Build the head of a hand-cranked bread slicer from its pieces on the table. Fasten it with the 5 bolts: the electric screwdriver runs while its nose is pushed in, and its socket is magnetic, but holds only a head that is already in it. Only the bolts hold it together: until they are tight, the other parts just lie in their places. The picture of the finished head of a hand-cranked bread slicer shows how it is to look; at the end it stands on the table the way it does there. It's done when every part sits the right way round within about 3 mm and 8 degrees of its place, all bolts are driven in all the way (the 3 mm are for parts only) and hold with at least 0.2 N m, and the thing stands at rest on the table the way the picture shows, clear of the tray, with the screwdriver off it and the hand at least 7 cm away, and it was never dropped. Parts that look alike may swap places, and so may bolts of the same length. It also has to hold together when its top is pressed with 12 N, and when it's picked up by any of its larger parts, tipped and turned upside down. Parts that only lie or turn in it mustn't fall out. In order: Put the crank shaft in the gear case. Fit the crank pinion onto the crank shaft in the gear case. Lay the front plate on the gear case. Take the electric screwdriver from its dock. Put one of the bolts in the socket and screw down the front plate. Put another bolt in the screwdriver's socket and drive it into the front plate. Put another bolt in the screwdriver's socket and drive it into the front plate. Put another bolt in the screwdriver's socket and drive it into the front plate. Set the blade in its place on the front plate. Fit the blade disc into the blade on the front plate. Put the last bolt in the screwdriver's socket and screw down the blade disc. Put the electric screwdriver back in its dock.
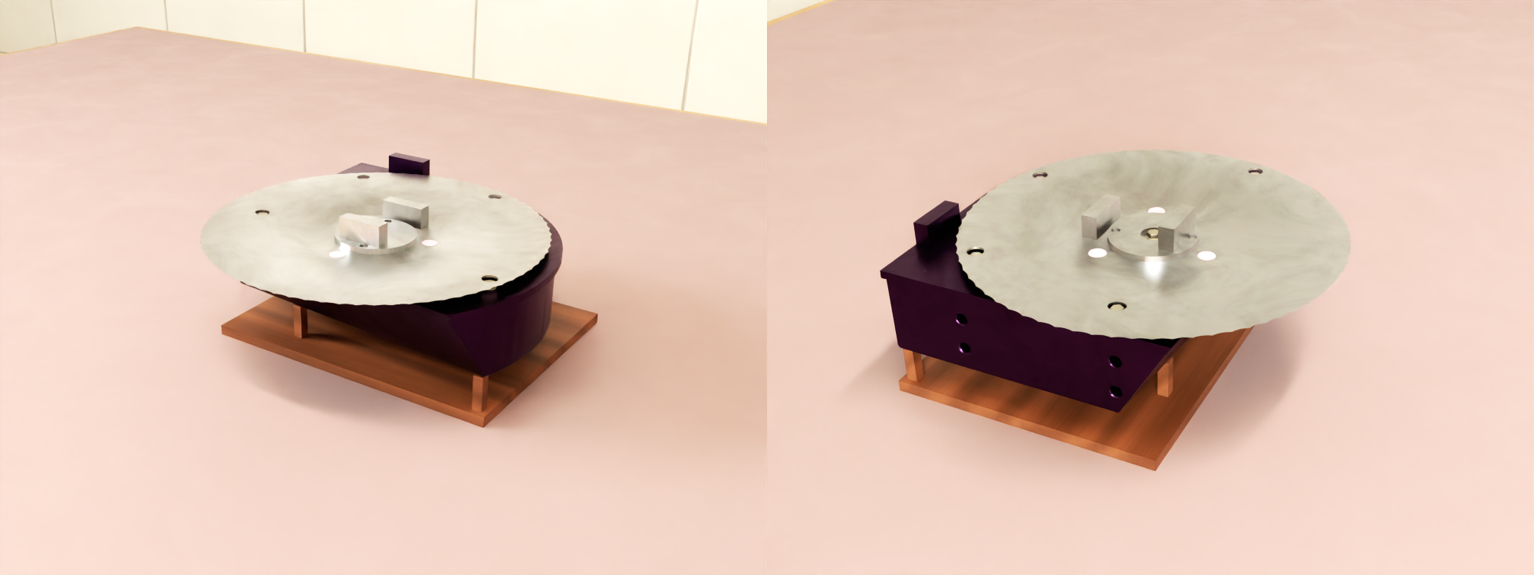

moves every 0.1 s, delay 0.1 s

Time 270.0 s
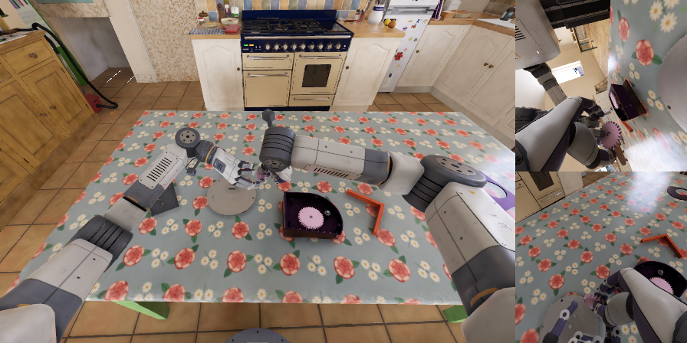C547 R505617359446579528582543538002t516540623i524557625m507557625r490543556l478542551e588575312 L498618358584542533464498593062t515492624i523415625m506415625r490460566l479461559e415606296

L508505502
L506503502
L503501501
hold
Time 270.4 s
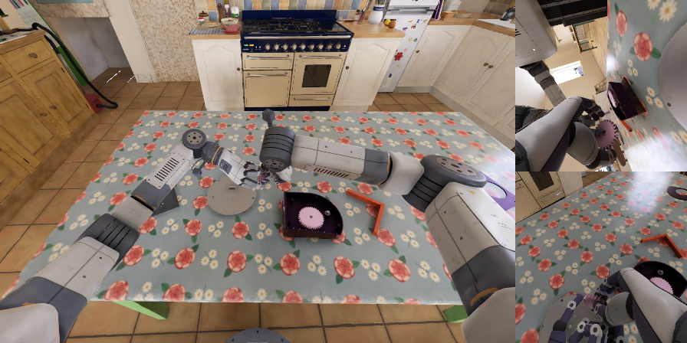C547 R505616359446579528582543538002t516540623i524557625m507557625r490543556l478542551e588575312 L502620359584542533464498593062t515492624i523415625m506415625r490460566l479461559e418607297

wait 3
Lt500498500i500501500
Lt500493500i500504501m500503500r500500499
Lt500487499i500507500m500506499r500500497l500500498
Lt501482498i500510500m500509499
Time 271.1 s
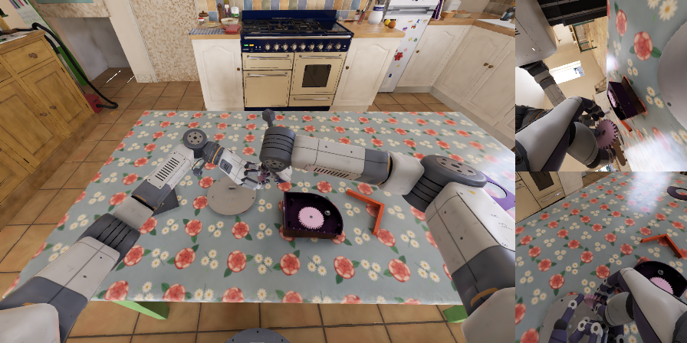C547 R505616359446579528582543538002t516540623i524557625m507557625r490543556l478542551e588575312 L502620359584542533464498593057t515489624i523417625m506416625r490460566l479461559e418607297

Lt500488499i500505499m500505499r500500497l501500497
Rm499492496 Lt500490499i500503500r500500497l501499497
Lt500498500i500501500m500500501r500500503l500500502
Lt500491499i500505500m500503500r499500502l500500502
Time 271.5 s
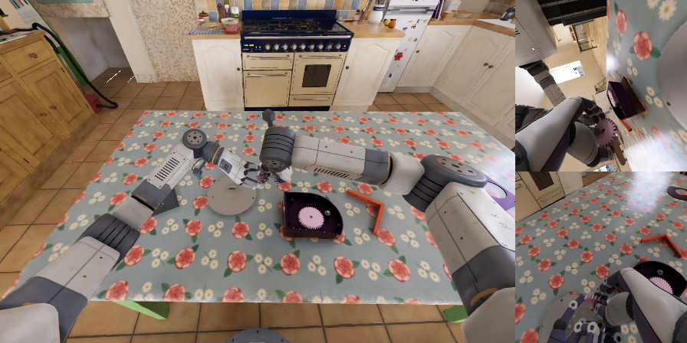C547 R505617359446579528582543538002t516540623i524557625m507556624r490543556l478542551e588575312 L502620360584542534464498593049t515485624i523421625m506421624r491460562l479461556e418607297

Ri499495498 Lt501484498i500508499m500507499r499499499l500499499
Lt501482497i499509499r500500497l500500497
Lt501480497i499509499m500507499r500500497l500500497
Lr500500497l500500498
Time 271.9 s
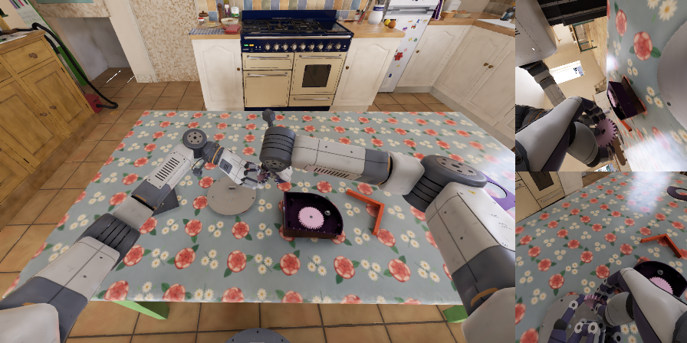C547 R505617359446579528582543538002t516540623i524557625m507556624r490543556l478542551e588575312 L502620360584542534464498593047t516485624i523423625m506423625r490459562l479460556e418607297

Ll500499498
Lt501481497r500499497l500499498
Lr500499497l500499498
Ll500499498
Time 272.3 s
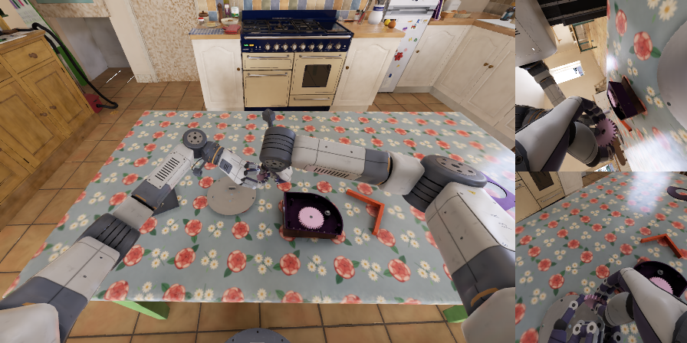C547 R505617359446579528582543538002t516540623i524557625m507556624r490543556l478542551e588575312 L502620360584542534464498593047t515485624i523423625m506423625r490459559l479460553e418607297

Lr500499498
Ll500499499
Lr500499499
Rt500507498i499497499m499495498 Lr500499499
Rt500501500i500499500m500499500
Rt500498500i500502500m500502500
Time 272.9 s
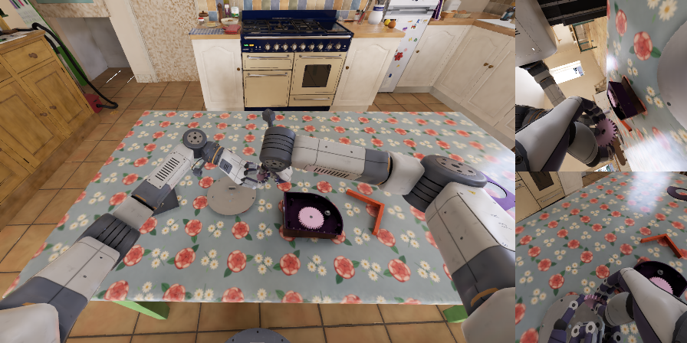C547 R505617359446579528582543538002t516540623i523557625m507557624r490543556l478542551e588575312 L502620360584542534464498593047t516485624i523423625m506423625r490458556l478458551e418607297

Rt500497500i500504500m500504500
Rt500492500i500508500m500508500r500499501l500499501
Rt500491500i500509500m500509500r500499502
Rt500492501i500505500m500506501r500498506l500499504
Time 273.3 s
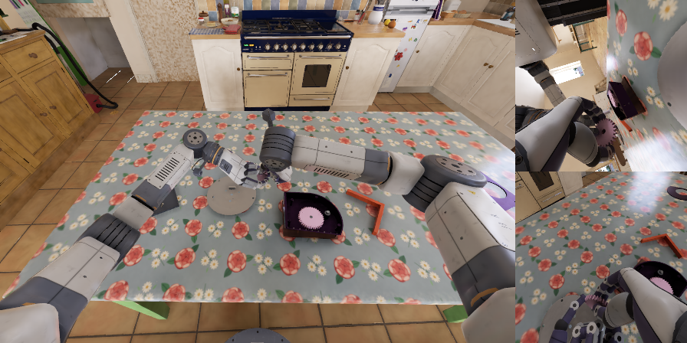C547 R505616359446579528582543538010t516536623i523561625m507561624r490543556l478542551e588575312 L502620359584542533464498593047t515485624i523423625m506423625r490457556l478458551e418607297

Rt499492502r500499504l501499503
Rt499492502r500497504l501499506
Rt499491501r500498503
R500498498t499492501r500499503l500499504 L501500501500500500500t502481497
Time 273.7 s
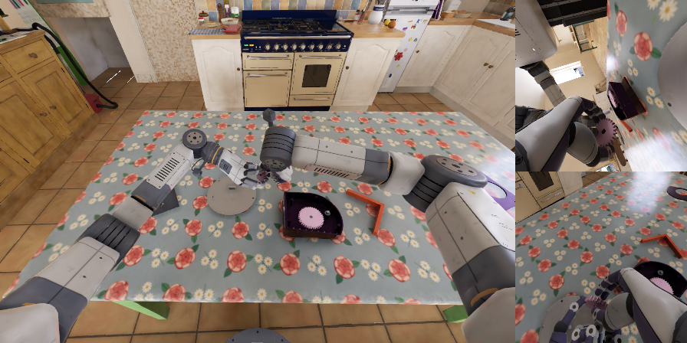C547 R505617359446579529582543538021t516531624i523567625m507567625r490540561l478540555e588575312 L502620359584542533464498593047t515485624i523423625m506422625r490457556l478458551e418607297

R504492496t499491501r500500502l500500502
R508486494 Lm499507498
R510483493r500501501e510489499
R511484494r500501501
